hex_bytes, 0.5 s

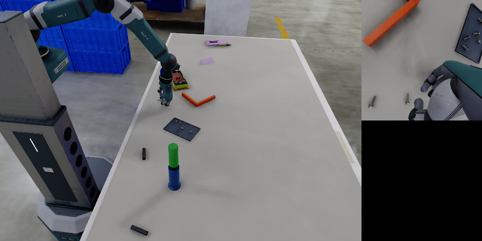R -107 762 1041, -49 73 47, 34 66 -67, 8, tips 18 31 106, 18 64 108, 7 44 74. Base. Camera 1551, 0 66 75, 100 0 0

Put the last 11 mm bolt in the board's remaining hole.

7EE84E7D86B57083EDE94800800800800800800800800800800800800
